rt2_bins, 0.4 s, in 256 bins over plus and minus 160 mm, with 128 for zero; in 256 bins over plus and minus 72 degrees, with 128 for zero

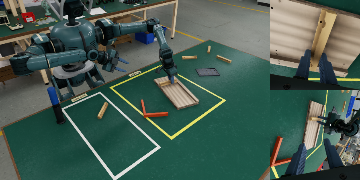R 436 90 978, 20 80 -57, -25 60 76, 36. L 518 391 801, 8 25 -97, -95 30 0, 18. Base. Camera 1220 -461 1535, -63 50 -60, 62 78 -1

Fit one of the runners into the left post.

0 128 128 128 128 128 128 173 129 130 125 128 128 128 255 128 128 128
